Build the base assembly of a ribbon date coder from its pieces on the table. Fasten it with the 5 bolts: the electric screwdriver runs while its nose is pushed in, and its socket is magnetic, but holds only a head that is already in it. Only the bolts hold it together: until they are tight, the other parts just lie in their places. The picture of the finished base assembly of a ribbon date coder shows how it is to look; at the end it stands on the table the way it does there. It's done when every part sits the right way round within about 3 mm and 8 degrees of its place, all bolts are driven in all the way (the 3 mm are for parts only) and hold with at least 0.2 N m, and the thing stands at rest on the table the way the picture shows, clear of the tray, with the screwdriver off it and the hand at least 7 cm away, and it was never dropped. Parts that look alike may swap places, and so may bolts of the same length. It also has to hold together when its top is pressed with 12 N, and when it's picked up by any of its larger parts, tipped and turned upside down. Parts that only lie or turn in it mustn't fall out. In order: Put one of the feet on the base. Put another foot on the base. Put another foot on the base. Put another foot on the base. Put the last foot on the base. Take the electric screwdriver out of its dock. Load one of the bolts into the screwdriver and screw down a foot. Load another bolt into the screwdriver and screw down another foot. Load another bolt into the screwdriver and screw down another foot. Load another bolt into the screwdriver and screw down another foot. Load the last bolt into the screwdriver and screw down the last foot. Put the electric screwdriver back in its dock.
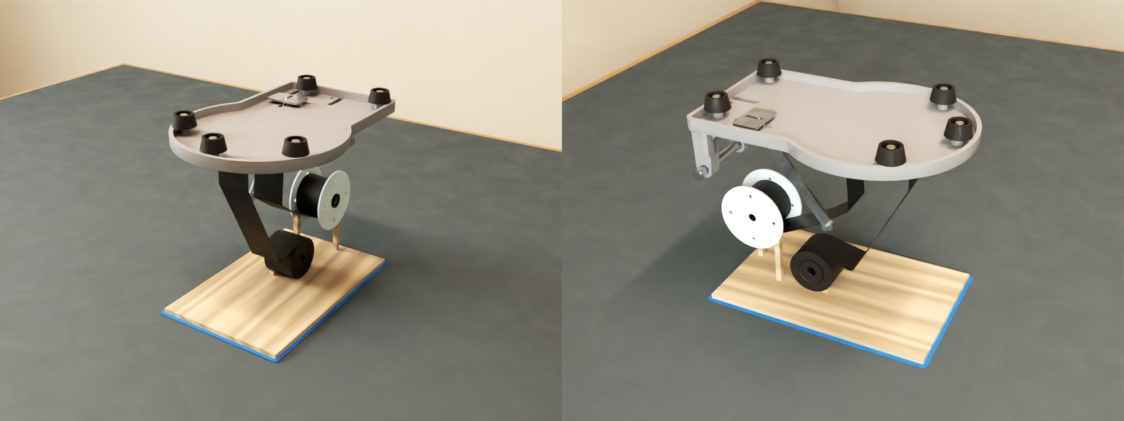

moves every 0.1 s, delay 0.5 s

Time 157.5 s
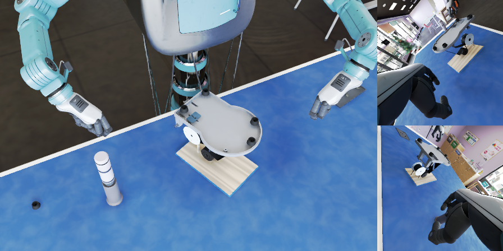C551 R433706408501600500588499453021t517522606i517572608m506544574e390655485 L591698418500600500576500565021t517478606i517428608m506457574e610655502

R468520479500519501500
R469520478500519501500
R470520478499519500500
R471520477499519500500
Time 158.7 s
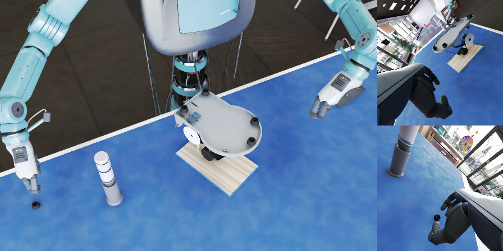C551 R391731381501600500521500402022t517521606i517572608m506544574e399664471 L591698418500600500576500565021t517478606i517428608m506457574e610655502

hold
hold
hold
hold
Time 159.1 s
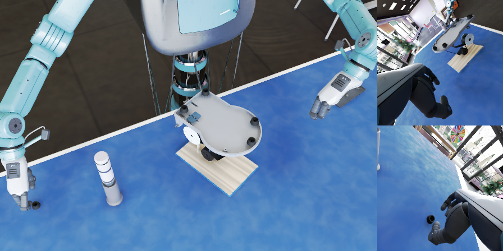C551 R388735373500600500511500401022t517521606i517572608m506544574e403665461 L591698418500600500576499565021t517478606i517428608m506457574e610655502

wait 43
R500503499
R500509498
R501514497
R500517497
R500517498
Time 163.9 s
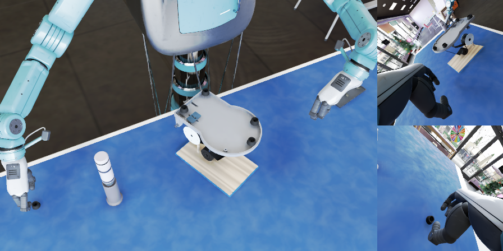C551 R388735373500600500510500401022t517521606i517572608m506544574e403665461 L591698418500600500576500565021t517478606i517428608m506457574e610655502

R500515498
R500512499
R499509499
R499507500
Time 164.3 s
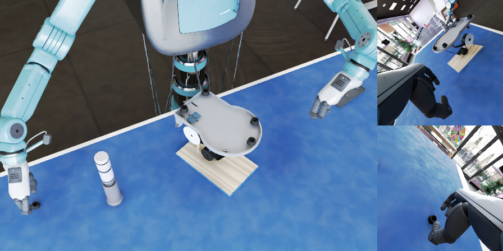C551 R388739372500600500510500401022t517521606i517572608m506544574e405665459 L591698418500600500576500565021t517478606i517428608m506457574e610655502

hold
hold
R500500500t500502500i500497500
Rt500505500i500495500
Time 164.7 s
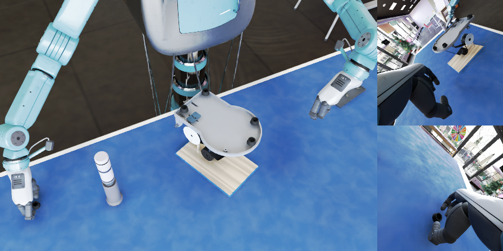C551 R388745371500600500510500401022t517521606i517572608m506544574e408666454 L591698418500600500576500565021t517478606i517428608m506457574e610655502

Ri500495500
Rt500504500i500495500
Ri501495500
Ri501495500
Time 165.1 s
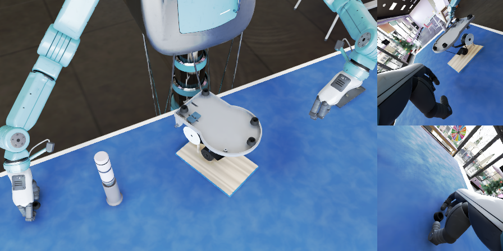C551 R388747371500600500510500401022t517521606i517572608m506544574e409666452 L591698418500600500576500565021t517478606i517428608m506457574e610655502

Rt501502500i501494500
Rt501503500i501495500
Rt500504500i500494500
Rt500501499i500498498
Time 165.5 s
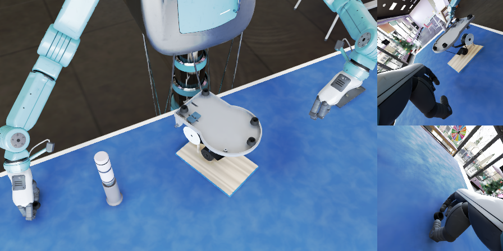C551 R388747371500600500510500401014t517526606i517566608m506544574e409666452 L591698418500600500576500565021t517478606i517428608m506457574e610655502

Rt500503498i500496497m500500498
Rt500506497i501494496m500500497
Rm500500497
Rt500504497m500500497
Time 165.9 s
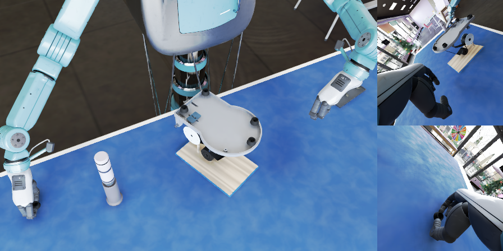C551 R388747371500600500510500401010t518528607i518561609m506544574e409666452 L591698418500600500576500565021t517478606i517428608m506457574e610655502

Rm500500497
Rm500500497
Rm500500497
Rm500500497
